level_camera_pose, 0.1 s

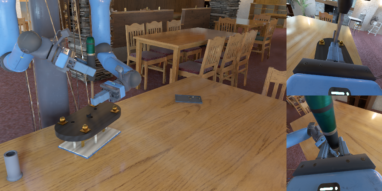R -178 281 905, 88 46 16, 19 0 -98, 30. L -172 405 913, -62 16 -77, -78 0 63, 1. Base. Camera 573, 1 38 92, 100 -3 0
R455570476588546516519500402030 L457601478438516423422500563001 B500500500

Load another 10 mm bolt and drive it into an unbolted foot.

R455570476588546516519500402000 L458601480438515423422500563011
